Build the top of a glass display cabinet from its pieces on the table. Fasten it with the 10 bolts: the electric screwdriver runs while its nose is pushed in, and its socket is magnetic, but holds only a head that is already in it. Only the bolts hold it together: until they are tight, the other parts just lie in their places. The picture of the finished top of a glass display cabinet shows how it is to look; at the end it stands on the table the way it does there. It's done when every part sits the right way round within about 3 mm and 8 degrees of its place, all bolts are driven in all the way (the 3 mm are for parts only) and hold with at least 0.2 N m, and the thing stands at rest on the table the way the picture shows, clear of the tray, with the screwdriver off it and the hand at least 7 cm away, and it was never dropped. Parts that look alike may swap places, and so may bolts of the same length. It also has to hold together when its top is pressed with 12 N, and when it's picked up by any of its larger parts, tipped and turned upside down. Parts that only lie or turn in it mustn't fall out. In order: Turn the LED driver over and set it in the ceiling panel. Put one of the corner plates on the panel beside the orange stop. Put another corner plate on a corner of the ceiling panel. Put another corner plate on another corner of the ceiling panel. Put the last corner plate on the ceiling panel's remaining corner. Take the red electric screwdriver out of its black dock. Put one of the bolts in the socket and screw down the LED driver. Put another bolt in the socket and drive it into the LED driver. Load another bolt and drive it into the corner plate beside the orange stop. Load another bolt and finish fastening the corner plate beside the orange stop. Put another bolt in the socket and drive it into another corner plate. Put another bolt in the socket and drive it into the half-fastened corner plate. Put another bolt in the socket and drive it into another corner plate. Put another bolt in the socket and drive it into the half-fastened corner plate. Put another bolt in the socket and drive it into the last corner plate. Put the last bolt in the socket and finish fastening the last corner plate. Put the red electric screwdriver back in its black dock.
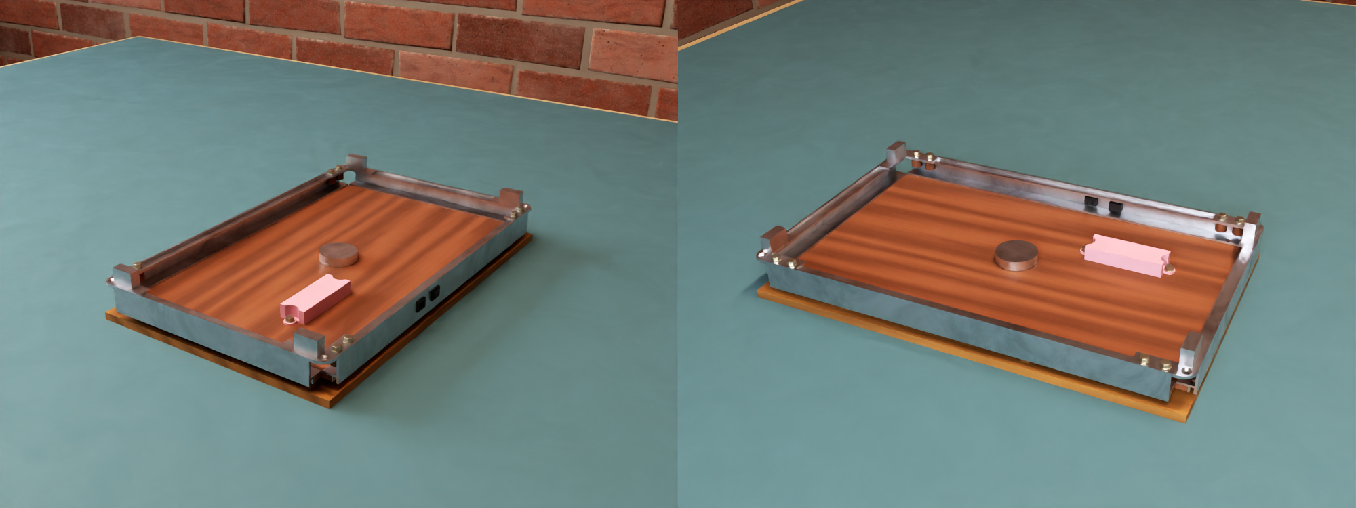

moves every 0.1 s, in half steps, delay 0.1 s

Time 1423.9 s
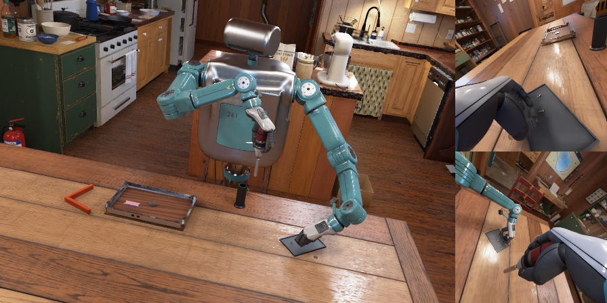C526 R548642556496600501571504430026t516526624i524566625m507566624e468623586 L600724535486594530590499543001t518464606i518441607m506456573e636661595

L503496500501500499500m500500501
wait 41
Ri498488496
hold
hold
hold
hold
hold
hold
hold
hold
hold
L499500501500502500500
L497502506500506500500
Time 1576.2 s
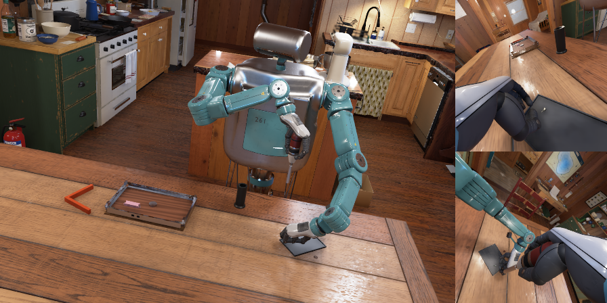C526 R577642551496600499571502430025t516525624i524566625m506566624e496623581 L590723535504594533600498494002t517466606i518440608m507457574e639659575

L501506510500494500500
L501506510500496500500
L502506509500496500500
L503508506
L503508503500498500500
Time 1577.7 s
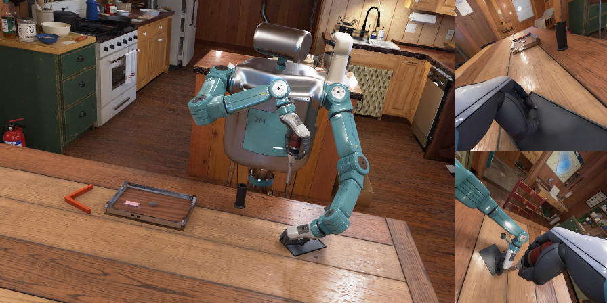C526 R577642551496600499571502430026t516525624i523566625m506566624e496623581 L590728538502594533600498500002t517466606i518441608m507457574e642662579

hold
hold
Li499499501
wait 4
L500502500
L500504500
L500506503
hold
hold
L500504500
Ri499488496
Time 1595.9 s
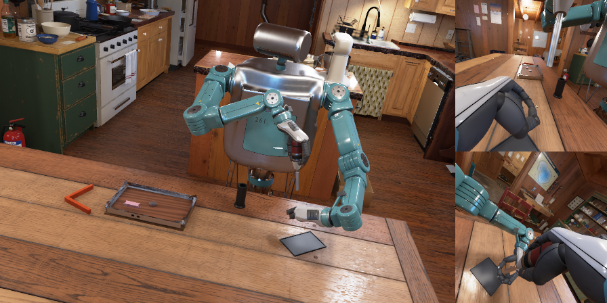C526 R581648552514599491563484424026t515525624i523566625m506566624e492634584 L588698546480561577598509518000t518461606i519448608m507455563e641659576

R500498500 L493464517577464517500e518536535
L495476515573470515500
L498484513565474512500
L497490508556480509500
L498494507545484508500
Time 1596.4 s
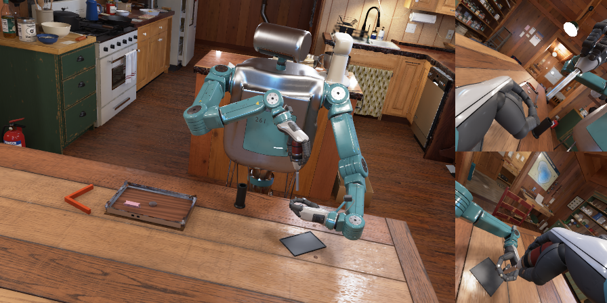C526 R582648552514599491563484424026t515525624i523566625m506566624e492634584 L586686550449495586586496551000t518461606i519449608m507455563e646669588

L497496506527492506500
L500500503510496502500
hold
L500500500500500500500
hold
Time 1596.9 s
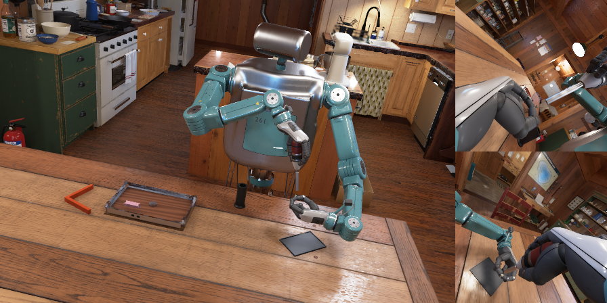C526 R581648552514599491563484424026t515525624i523566625m506566624e492634584 L585685551445480581583490554000t518461606i519449608m507455563e647672591

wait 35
Rt501533488
hold
hold
Rt502533487
hold
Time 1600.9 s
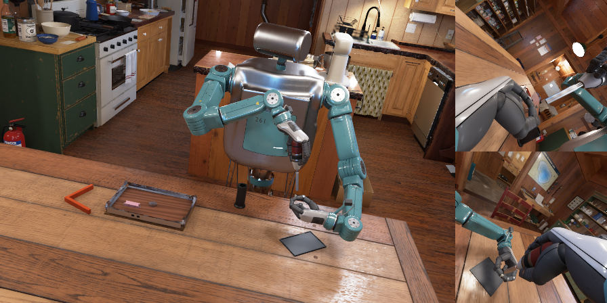C526 R581648552514599491563484424026t515525624i523566625m506566624e492634584 L585685551445480581583490554000t518461606i519449608m507455563e647672591

hold
hold
hold
Rt503533487
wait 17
Rt504533487 L500498500
L501494499
L504490499
Rt503533487 L504486499
L503484500
L503486497
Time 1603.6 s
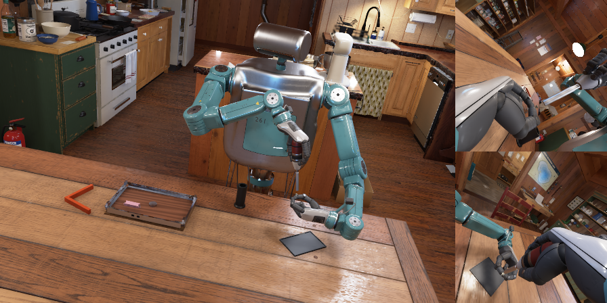C526 R581648552514599491563484424026t516525624i523566625m506566624e492634584 L586682550445480581583490554000t518461606i519449608m507455563e649671591

L503488497
L501490499
L501492501
hold
L500498500
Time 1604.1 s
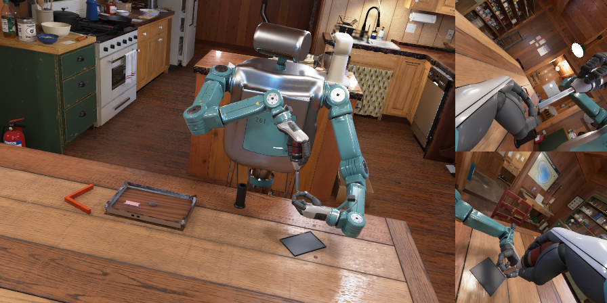C526 R581648552514599491563484424026t516525624i523566625m506566624e492634584 L586679550445480581583490554000t518461606i519449608m507455563e650671591

L499498501
hold
hold
hold
L499500501
Rt502533487
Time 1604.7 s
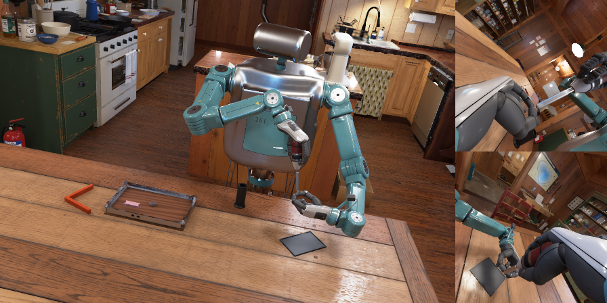C526 R581648552514599491563484424025t516525624i523566625m506566624e492634584 L586679550445480581583490554000t518461606i519449608m507455563e650671592

hold
L500498503499502499500
L499498501497510497500
L500498500497516494500
L499498499497518494500
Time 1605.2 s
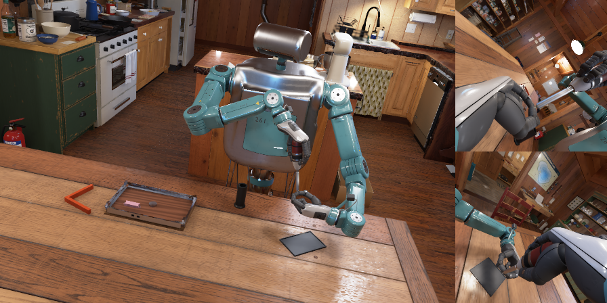C526 R582648552514599491563484424025t515525624i523566625m506566624e492634584 L586679551448481583586489551000t518461606i519449608m507455563e649671590

L500498500499516496500
L500498500499510499500
L499498501
hold
hold
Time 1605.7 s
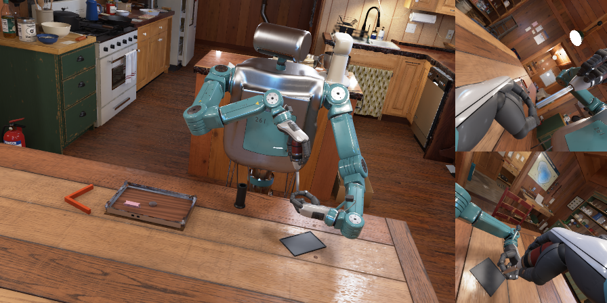C526 R582648552515598491563483424025t515525624i523566625m506566624e492634584 L586679551456483588590487542000t518461606i519448608m507455563e645667585

hold
hold
hold
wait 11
L500500500499496499500
L500500500497490500500
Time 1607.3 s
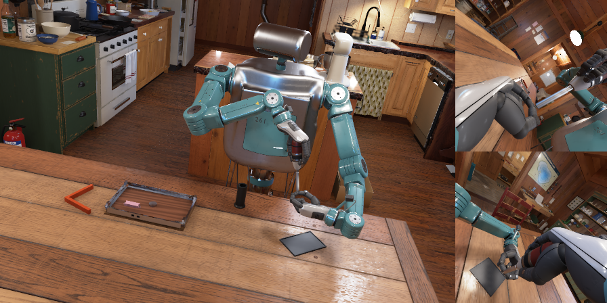C526 R581648552515598491563483424025t515525624i523566625m506566624e492634584 L586679551455484588589487543000t518461606i519448608m507455563e646668585

L501500501497484503500
L501500501497482503500
L503500500496478501500e535514533
L501500501494472503500
L503500503494468503500
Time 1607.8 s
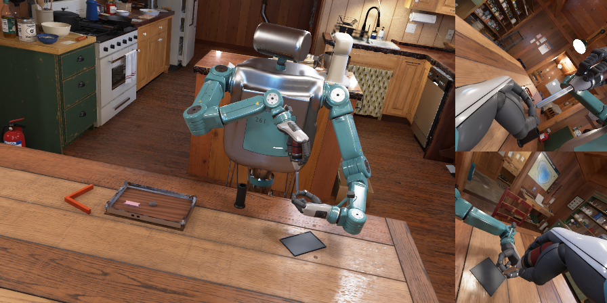C526 R581648552514599491563484424026t515525624i523566625m506566624e492634584 L586679550442486580581490557000t518461606i519449608m507455563e652671592

L503498500496466504500
L503498500494466505500
L501500501493464504500
L501500501493464504500
L501500501493466504500
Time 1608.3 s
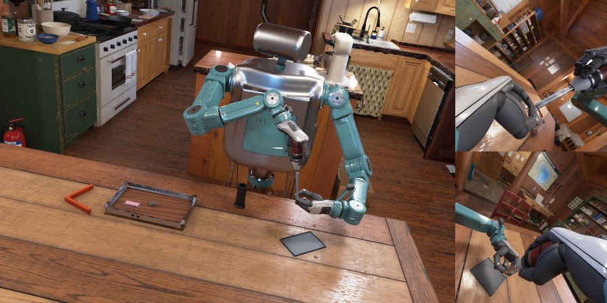C526 R581648552514598491563484424026t515525624i523566625m506566624e492634584 L585679550420488559560497580000t518461606i519449608m507455563e660676607

L501500501497476503500t501495497
L500500500501494501500
L499500499503512500500
L497500497504526499500
L499498499506524497500
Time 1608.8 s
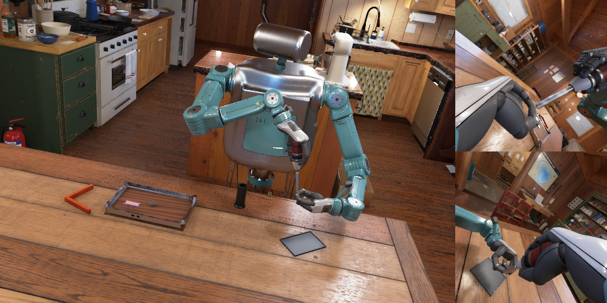C526 R581648552514599490563483424026t515525624i523566625m506566624e492634584 L585679550418487556556498583000t518461606i519449608m507455563e660678610

L500498500503514497500
hold
hold
hold
hold
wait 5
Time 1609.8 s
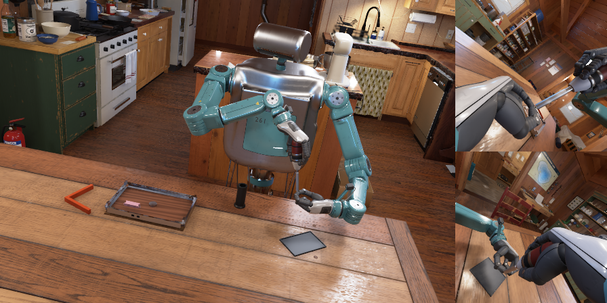C526 R581648552514599491563484424026t515525624i523566625m506566624e492634584 L585679550421488560561496579000t518461606i519449608m507455563e660677607

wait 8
L500500500495500494500t501496498i501504498
L501498499488500487500i501503498e522486494
L504498499485500481500t500497498
L504500499487500482500
L504506499492500488500
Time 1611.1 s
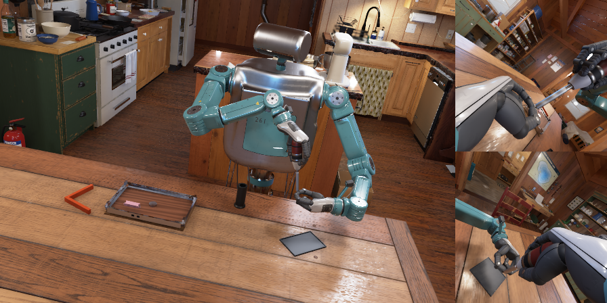C526 R581648552514599491563484424026t515525624i523566625m506566624e492634584 L586679550421498561561496579000t519461606i520449608m507455563e663674606

L503512500496500496500
L504516499m500500501
L504520499t501496498i500503499
Rm500487495 L501516499t500497499
hold
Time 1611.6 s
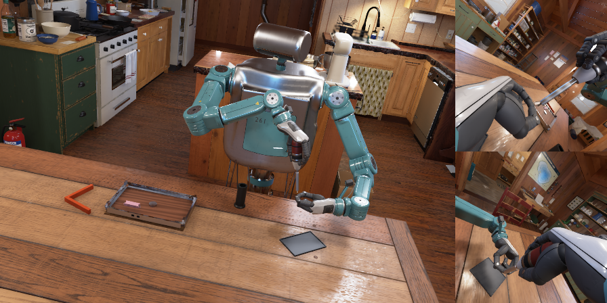C526 R581648552514599491563483424026t515525624i523566625m506566624e492634584 L587683549421505561561496580000t518460606i520450607m507455563e663674606

L500500500
hold
hold
hold
Lm500500501
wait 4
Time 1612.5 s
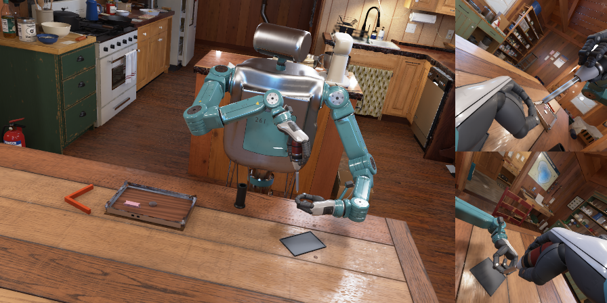C526 R581648552514599491563484424026t515525624i523566625m506566624e492634584 L587684549421505561561496579000t518460606i519450607m507455564e663674606

hold
hold
Rt503533487
hold
hold
hold
hold
Ri499487496m499486494
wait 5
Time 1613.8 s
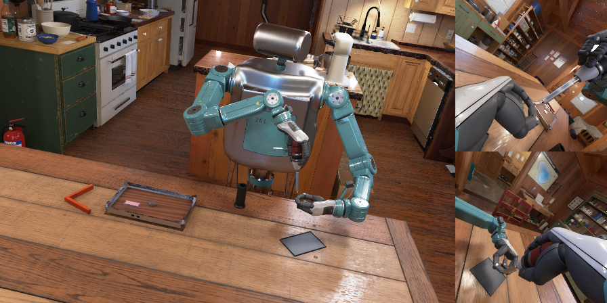C526 R581648552514599491563484424025t515525624i524566625m505566624e492634584 L587684549421505561561496579000t518460606i519450607m507455564e663674606

B500498500
B500488500
B500473500
B499459500
B499451500
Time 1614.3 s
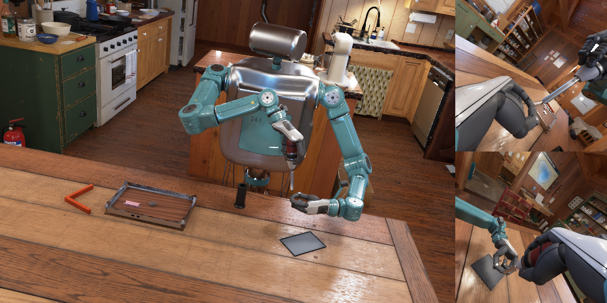C526 R571648554514599491563484424025t515525624i524566625m505566624e482634586 L577684551421505561561496579000t518460606i519450607m507455564e653674608

B500451500
B500459500
B500473500
B500489500
hold
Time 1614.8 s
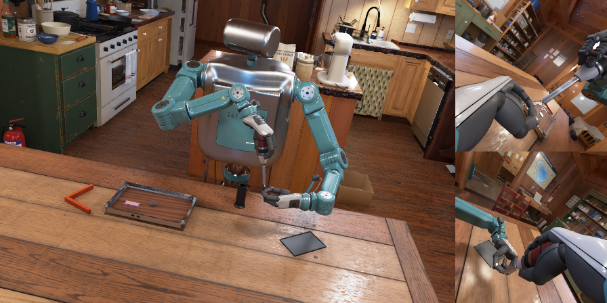C526 R552648557515598491563483424025t515525624i524566625m505566624e463634589 L557683555421505561561496579000t518460606i519450607m507455564e634674611

hold
hold
hold
hold
hold
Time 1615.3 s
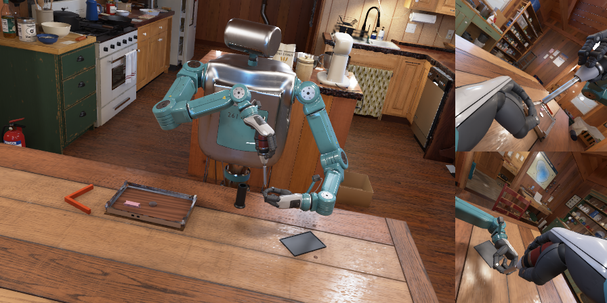C526 R553648557514599491563484424025t515525624i524566625m505566624e464634589 L558684554421505561561496579000t518460606i519450607m507455564e635674611

hold
hold
hold
hold
hold
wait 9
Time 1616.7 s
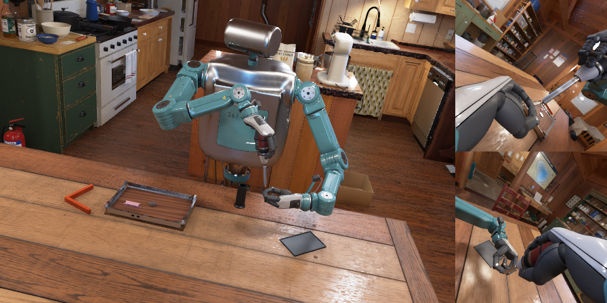C526 R553648557514599491563484424025t515525624i524566625m505566624e464634589 L558684554421505561561496579000t518460606i519450607m507455564e635674611

hold
hold
Ri497487495
hold
hold
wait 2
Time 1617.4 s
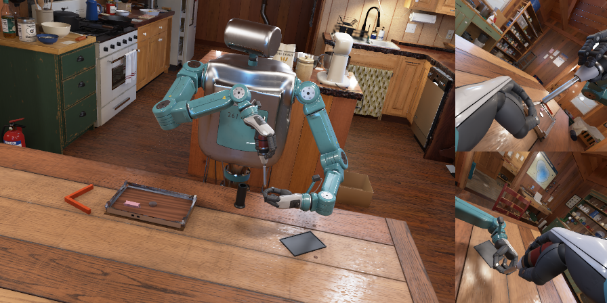C526 R553648557514599491563484424025t515525624i523566625m505566624e464634589 L558684554421505561561496579000t518460606i519450607m507455564e635674611

hold
hold
hold
hold
hold
Ri499487496
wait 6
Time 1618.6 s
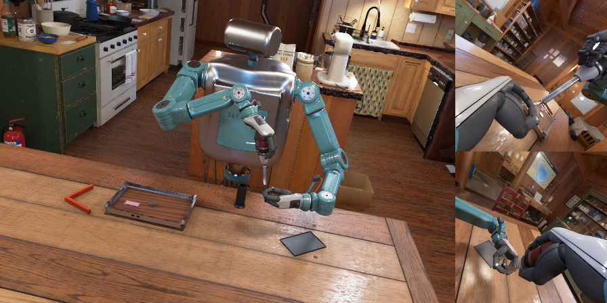C526 R553648557514599491563484424025t515525624i523566625m505566624e464634589 L558684554421505561561496579000t518460606i519450607m507455564e635674611

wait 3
Rm501486494
hold
hold
Rm499487494
hold
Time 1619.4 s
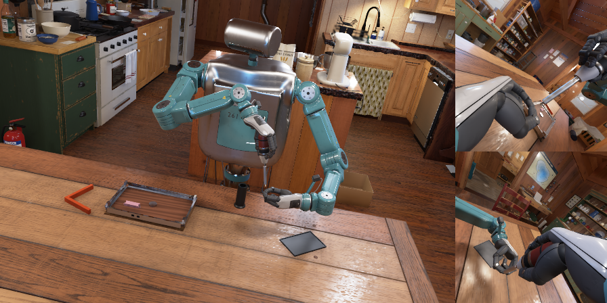C526 R553648557514599491563484424026t515525624i524566625m507566624e464634589 L558684554421505561561496579000t518460606i519450607m507455564e635674611

hold
hold
Rm500486494
hold
hold
hold
